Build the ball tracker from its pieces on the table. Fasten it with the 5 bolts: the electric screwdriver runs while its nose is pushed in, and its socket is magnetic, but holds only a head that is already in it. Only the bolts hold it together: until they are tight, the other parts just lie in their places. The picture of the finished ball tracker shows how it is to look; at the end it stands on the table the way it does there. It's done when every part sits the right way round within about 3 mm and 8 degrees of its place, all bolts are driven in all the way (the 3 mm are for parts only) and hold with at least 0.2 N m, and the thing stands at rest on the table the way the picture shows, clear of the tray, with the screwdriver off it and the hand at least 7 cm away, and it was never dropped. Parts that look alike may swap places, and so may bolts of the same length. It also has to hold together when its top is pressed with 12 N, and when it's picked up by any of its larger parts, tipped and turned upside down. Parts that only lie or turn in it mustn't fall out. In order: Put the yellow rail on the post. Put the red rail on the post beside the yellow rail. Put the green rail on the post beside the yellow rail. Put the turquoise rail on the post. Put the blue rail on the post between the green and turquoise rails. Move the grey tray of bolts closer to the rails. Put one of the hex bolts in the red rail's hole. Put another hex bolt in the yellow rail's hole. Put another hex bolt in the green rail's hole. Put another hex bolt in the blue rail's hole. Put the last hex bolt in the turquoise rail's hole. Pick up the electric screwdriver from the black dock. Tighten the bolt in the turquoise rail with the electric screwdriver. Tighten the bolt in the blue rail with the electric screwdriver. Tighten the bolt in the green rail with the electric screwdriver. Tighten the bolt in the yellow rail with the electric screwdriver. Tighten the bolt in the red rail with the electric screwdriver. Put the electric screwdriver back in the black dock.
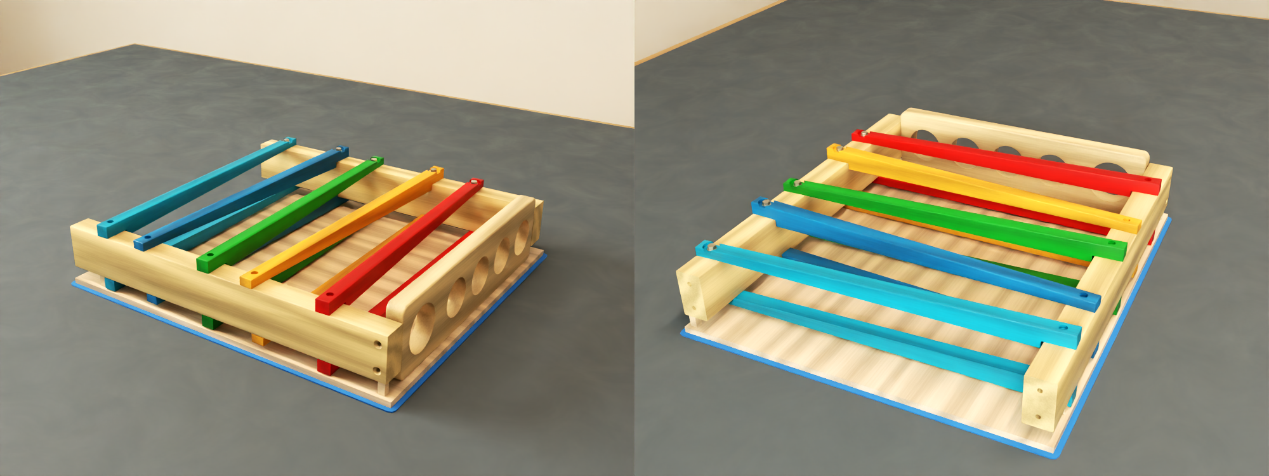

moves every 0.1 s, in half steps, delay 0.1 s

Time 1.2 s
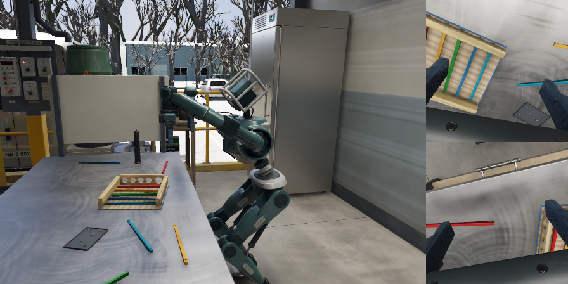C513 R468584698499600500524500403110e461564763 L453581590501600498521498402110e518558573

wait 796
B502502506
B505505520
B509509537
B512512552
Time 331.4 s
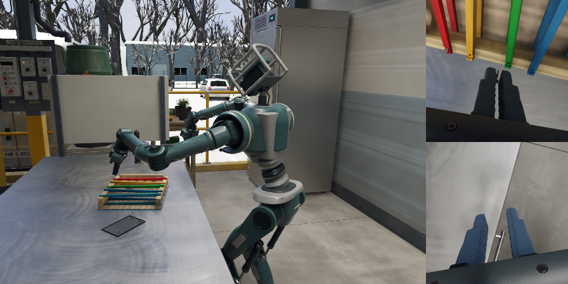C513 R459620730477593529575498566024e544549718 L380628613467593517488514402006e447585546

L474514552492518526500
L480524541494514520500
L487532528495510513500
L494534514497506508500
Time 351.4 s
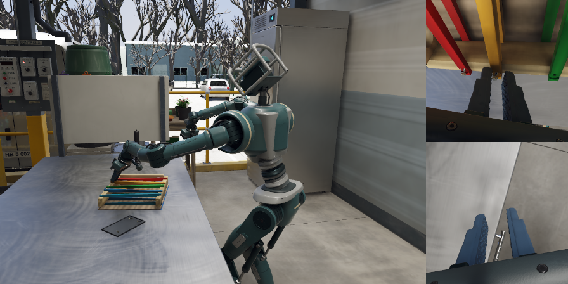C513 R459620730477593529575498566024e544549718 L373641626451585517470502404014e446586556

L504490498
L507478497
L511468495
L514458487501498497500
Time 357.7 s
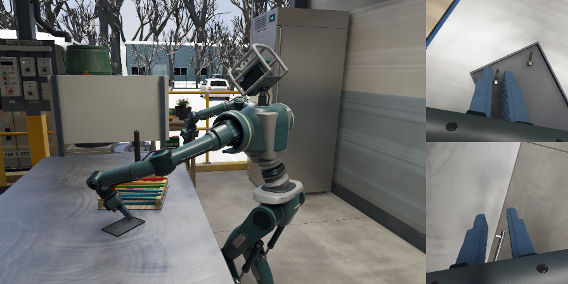C513 R459620730477593529575498566024e544549718 L416656553555582518533498406012e455585527

hold
L500500500500500500496
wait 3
L500500500500500500497
hold
hold
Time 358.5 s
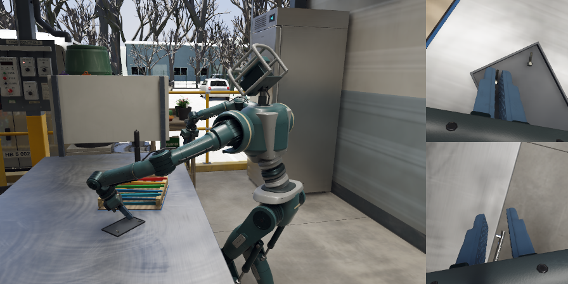C513 R459620730477593529575498566024e544549718 L416656553555582518533498406006e455585527

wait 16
L500496500
L500492500
L500478500
L500466500
L498456501499494498500
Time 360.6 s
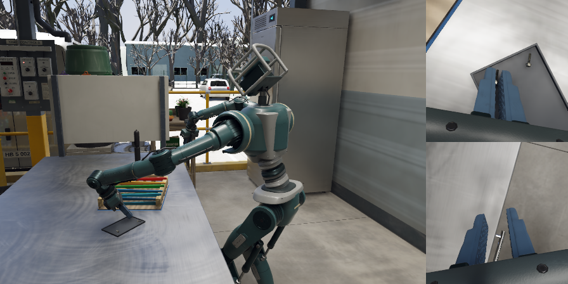C513 R459620730477593529575498566024e544549718 L416654553555582518533498406006e455584526

L498454505496488497500
L494460510492480497500
L491470513489472496500
L490478516487466495500
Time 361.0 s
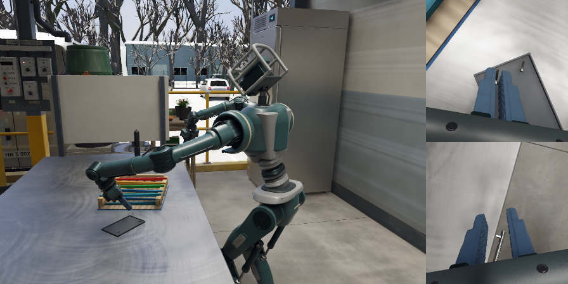C513 R459620730477593529575498566024e544549718 L416645554554582520540495409006e456581524

L488482517487464495500
L487486519487464495500
L487486519487464495500
L487486519487464495500
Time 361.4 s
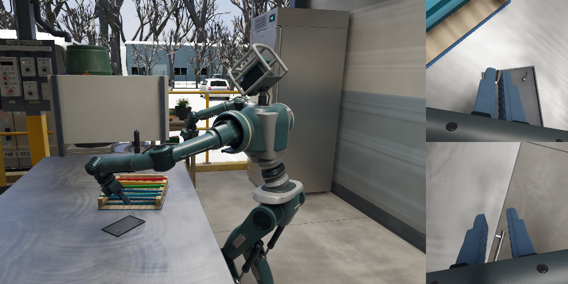C513 R459620730477593529575498566024e544549718 L414641558551582525562485423006e455579523

L486484518485462496500
L486486518485462496500
L486488518487462495500
L486488518487462495500
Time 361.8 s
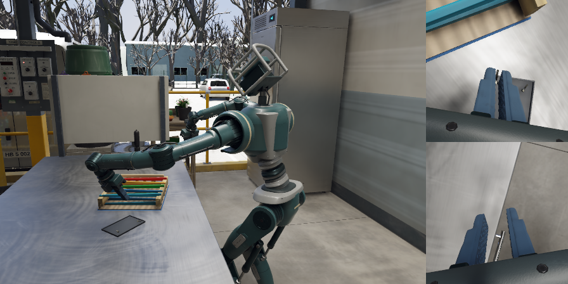C513 R459620730477593529575498566024e544549718 L411637562546583530579476444006e455578523

L486486518487464495500
L486486518487464495500
L486486518487462495500
L486488518488462493500
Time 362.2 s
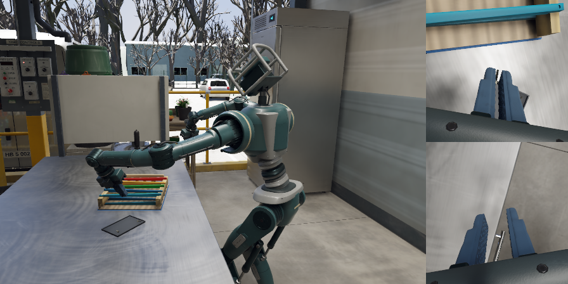C513 R459620730477593529575498566024e544549718 L408635566541585534590469470006e455577523

L486490518489462492500
L486492518493462490500
L488492517493462490500
L489492519493462490500
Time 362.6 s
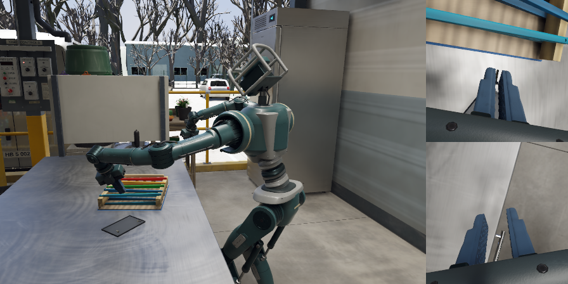C513 R459620730477593529575498566024e544549718 L405632571536585538592462498006e455577524

L488492521495462489500
L487492519495462489500
L488494517494462487500
L488494517492462488500
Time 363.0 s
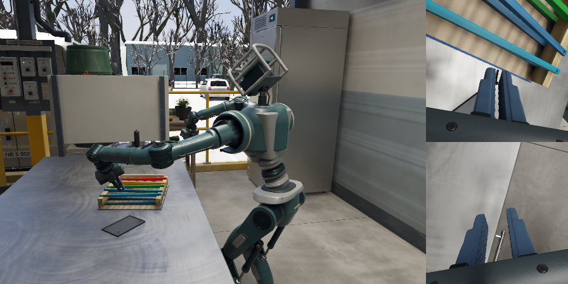C513 R459620730477593529575498566024e544549718 L402631575531585543586455525006e454577524

L486494518493462490500
L485494519493462490500
L485492519495462489500
L486492518495462489500
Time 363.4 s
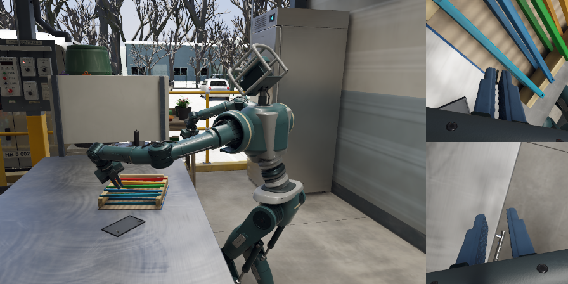C513 R459620730477593529575498566024e544549718 L399629579526584547572451549006e454577525

L488492517493464490500
L487494515494464487500
L486496518496462487500
L486496518498462486500
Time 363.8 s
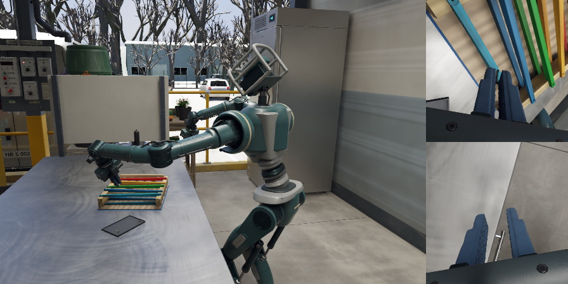C513 R459620730477593529575498566024e544549718 L396628583519585549551448568006e453577526

L487496519499464485500
L489496519501464484500
L488498517501464484500e497494504
L487498515501464484500
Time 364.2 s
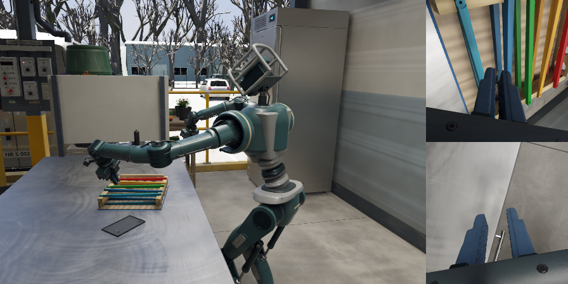C513 R459620730477593529575498566024e544549718 L393627587515583554525444579006e453577527

L486498518501464484500
L489500519500464482500
L486498518501464484500
L486498518501464484500
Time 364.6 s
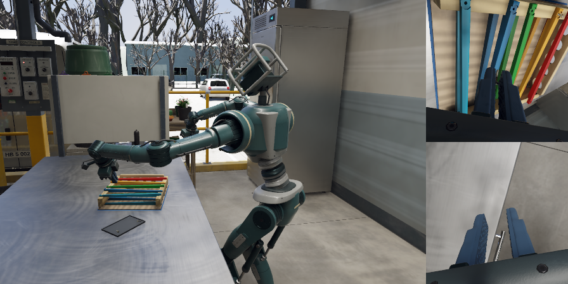C513 R459620730477593529575498566024e544548718 L390626591510581557497443582006e452577528

L486498518501464484500
L486498518500464482500
L486498518501462484500
L488498517501464484500
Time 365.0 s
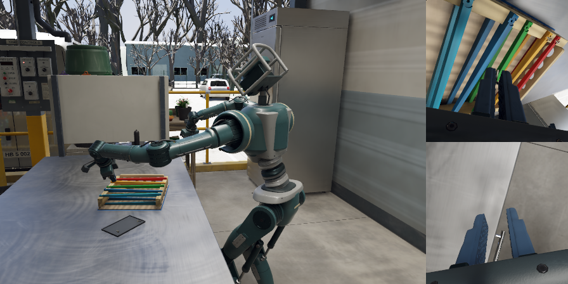C513 R459620730477593529575498566024e544548718 L387626594505580560469444577006e452577529

L488498517503464483500
L488498517504464480500
L488500517504466480500
L486502518506468480500
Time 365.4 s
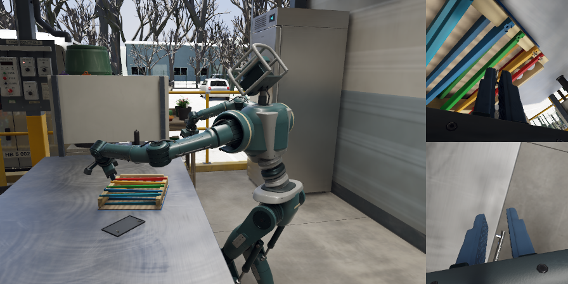C513 R459620730477593529575498566024e544548718 L384626598499578562443449564006e451577530

L487504519507468479500
L489504519507468479500
L490504516507468479500
L488504517507468479500
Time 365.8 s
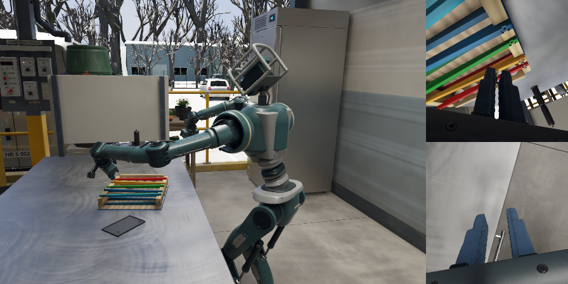C513 R459620730477593529575498566024e544548718 L380626601495576565422456545006e450578532

L488506517507468479500
L486506518507468479500
L487504515507468479500
L486504518509468478500
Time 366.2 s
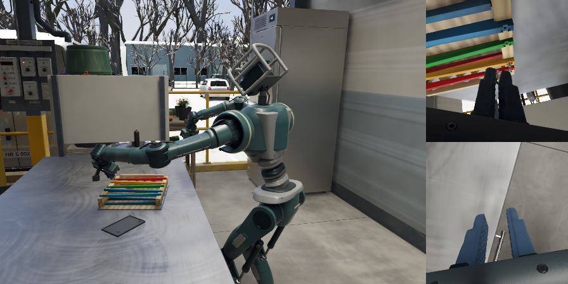C513 R459620730477593529575498566024e544548718 L378628605492573568408468523006e450580534

L488506517509468478500
L488506517507468479500
L489504514507468479500
L489508514507470481500
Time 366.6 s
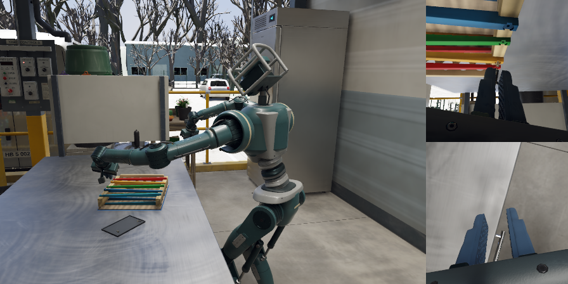C513 R459620730477593529575498566024e544548718 L375629608487571570402483499006e449581535

L490516511507474481500
L491526509505482487500
L494532505503488492500
L497534504
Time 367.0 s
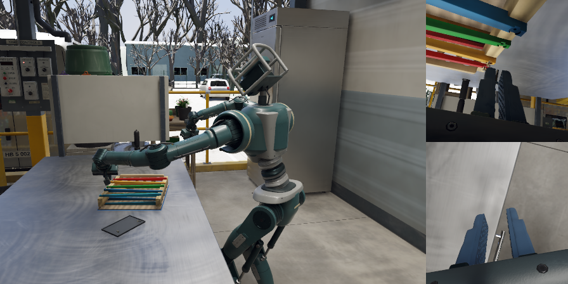C513 R459620730477593529575498566024e544548718 L373632610483569570402496480006e449582537

L500534500
L500524500500500500500
L500514500
hold
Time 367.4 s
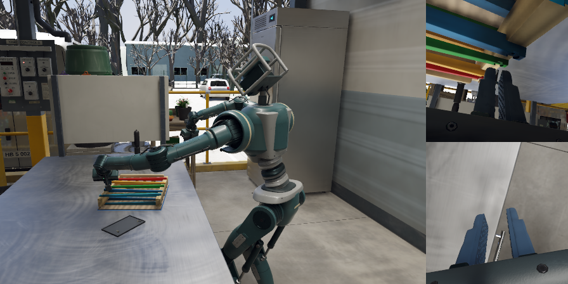C513 R459620730477593529575498566024e544548718 L372639610482569570403497478006e449585539

L500502500
hold
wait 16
L500502500
L501504502
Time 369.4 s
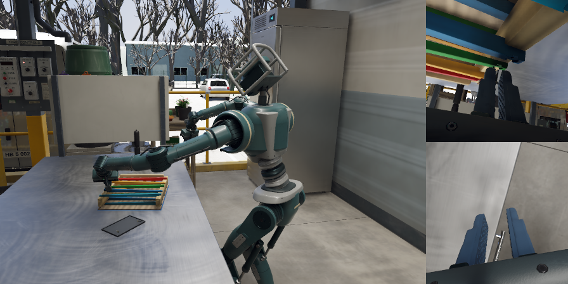C513 R459620730477593529575498566024e544548718 L372639610482569570403497478006e449585539

hold
L500502500
L500502500
L500504500
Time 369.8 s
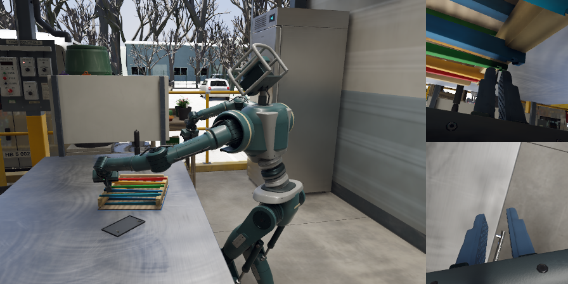C513 R459620730477593529575498566024e544548718 L372640610482569570403497478006e449586540

hold
L500504500
L498502501
L497504499
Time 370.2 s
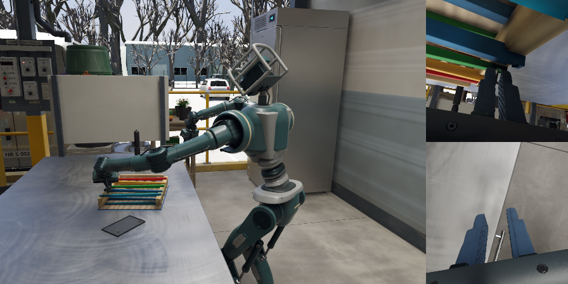C513 R459620730477593529575498566024e544548718 L372641610482569570403497478006e449586540

L499502498
L501504497
L502502499
L503502501
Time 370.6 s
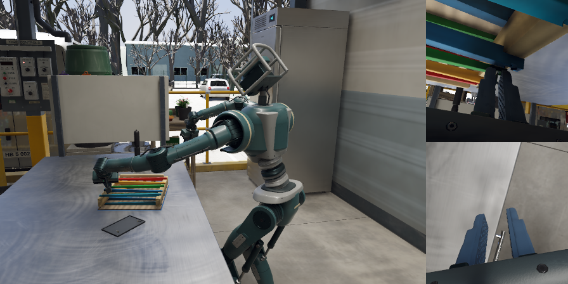C513 R459620730477593529575498566024e544548718 L372641610482569570403497478006e449586540

L501502502
L499504503
L499506503
hold
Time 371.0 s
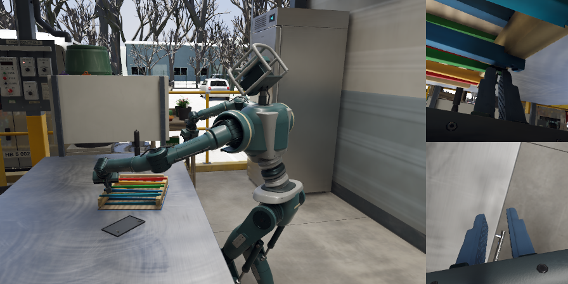C513 R459620730477593529575498566024e544548718 L372641610482569570403497478006e449586540

L498504501
hold
hold
hold
L499504503
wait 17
L497504504
hold
L496502506
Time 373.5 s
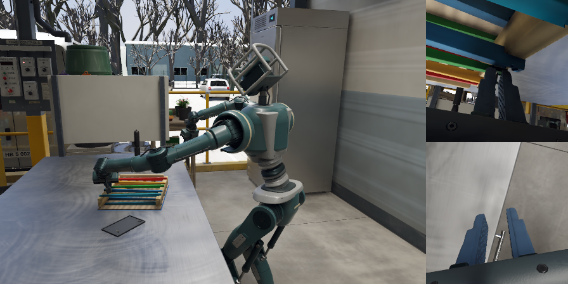C513 R459620730477593529575498566024e544548718 L372641610482569570402498478006e449586540

hold
hold
hold
hold
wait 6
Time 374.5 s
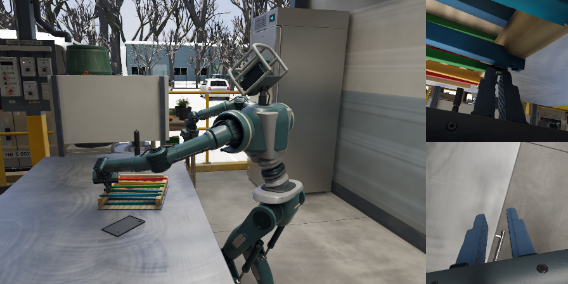C513 R459620729477593529575498566024e544548718 L372641610483569570402498478006e449586541

L499504503
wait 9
L497504504
L495504504
hold
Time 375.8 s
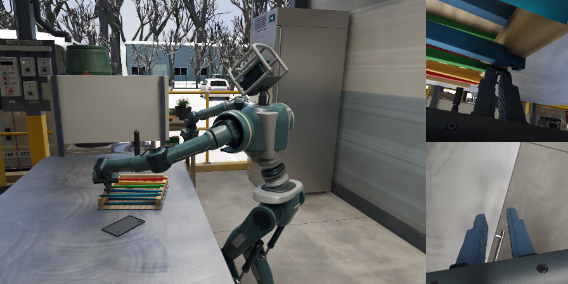C513 R459620730477593529575498566024e544548718 L372641611482569570402498478006e449586541

L495502504
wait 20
L497504504
hold
L497502504
hold
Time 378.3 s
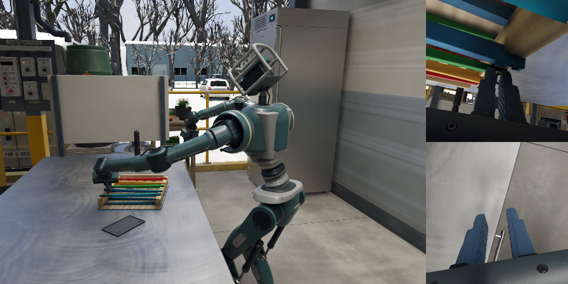C513 R459620730477593529575498566024e544548718 L372641611483569570402498478006e449586541

hold
hold
hold
hold
hold
hold
hold
hold
hold
hold
hold
hold
hold
hold
hold
hold
hold
hold
hold
hold
L497504504
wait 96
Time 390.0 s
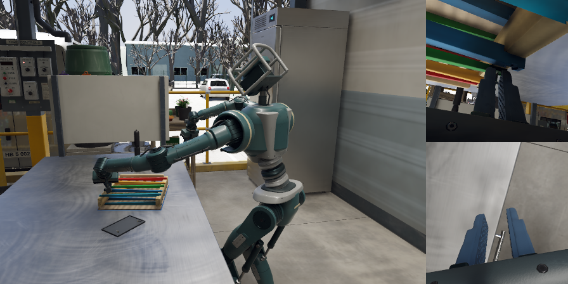C513 R459620730477593529575498566024e544548718 L372641611483569570402498478006e449586541

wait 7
L497502504
L497500504
hold
L497498504
L497498504501498502505
hold
hold
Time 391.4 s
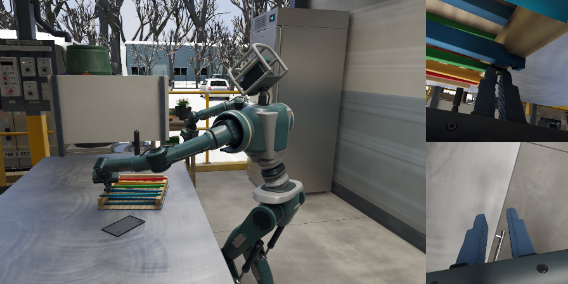C513 R459620730477593529575498566024e544548718 L372641611482569570403497478007e449586541

hold
hold
hold
hold
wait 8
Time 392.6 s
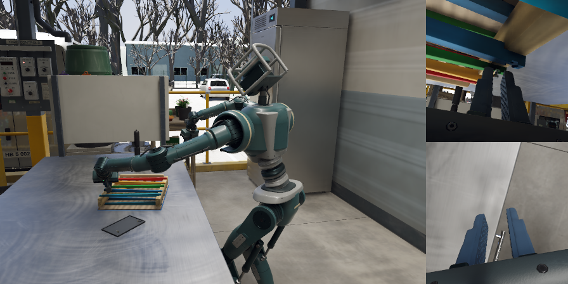C513 R459620730477593529575498566024e544548718 L372641611482569570403497477011e449586541

hold
hold
hold
hold
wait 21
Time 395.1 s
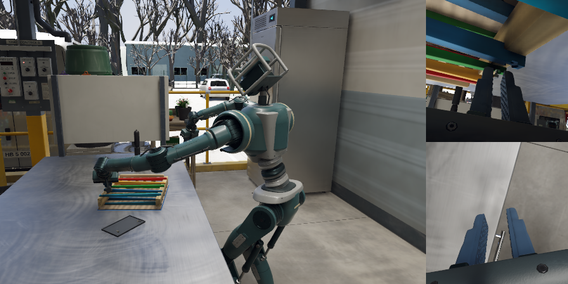C513 R459620730477593529575498566024e544548718 L372641611482569570403497477011e449586541

hold
hold
hold
hold
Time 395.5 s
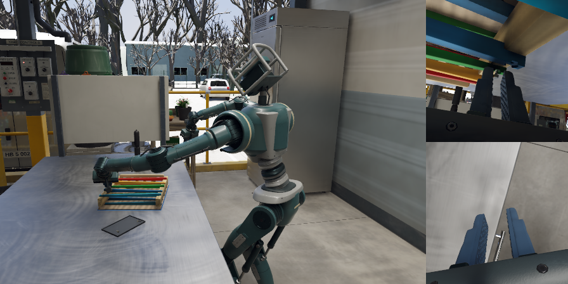C513 R459620730477593529575498566024e544548718 L372641611482569570403497477011e449586541

hold
hold
hold
hold
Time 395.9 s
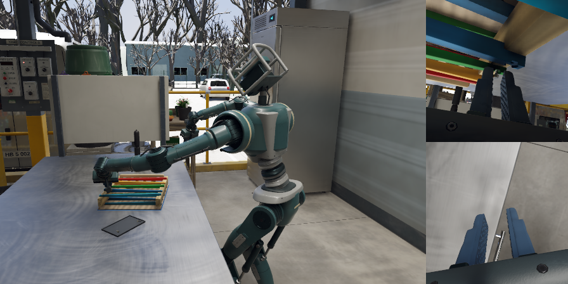C513 R459620730477593529575498566024e544548718 L372641611482569570403497477011e449586541

hold
hold
hold
hold
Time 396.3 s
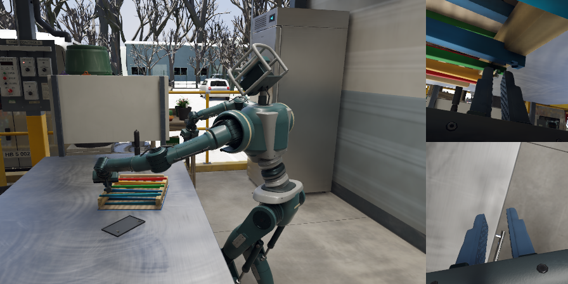C513 R459620730477593529575498566024e544548718 L372641611482569570403497477011e449586541

hold
hold
hold
hold
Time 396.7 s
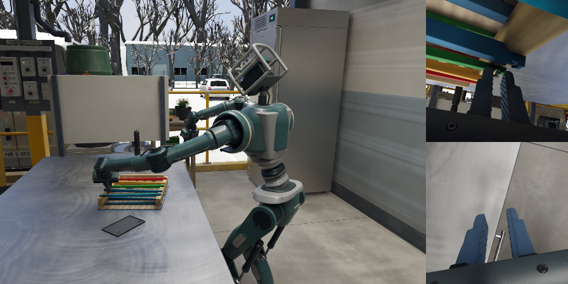C513 R459620730477593529575498566024e544548718 L372641611482569570403497477011e449586541

hold
hold
hold
hold
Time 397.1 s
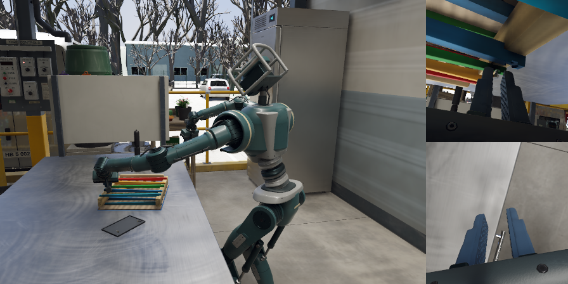C513 R459620730477593529575498566024e544548718 L372641611482569570403497477011e449586541

hold
hold
hold
hold
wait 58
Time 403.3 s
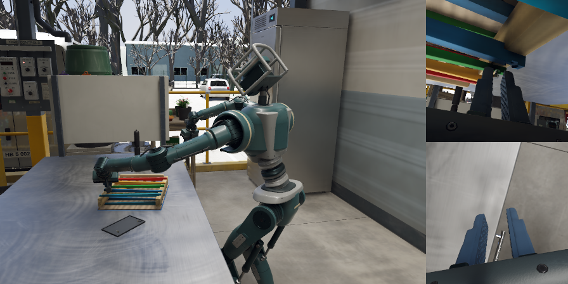C513 R459620730477593529575498566024e544548718 L372641611482569570403497477011e449586541

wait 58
L500502500500500500504
hold
L500500500
hold
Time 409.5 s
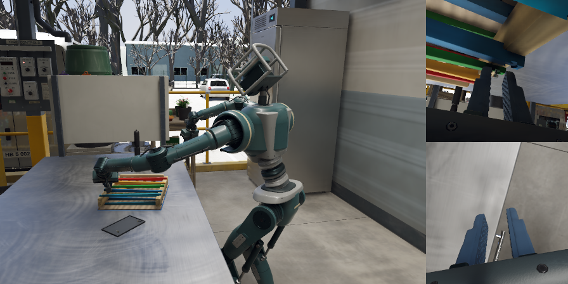C513 R459620730477593529575498566024e544548718 L372641611482569570403497477015e449586541

L501496497
L503488492
L502476486
L505464482500502500500
L507458481499506503509
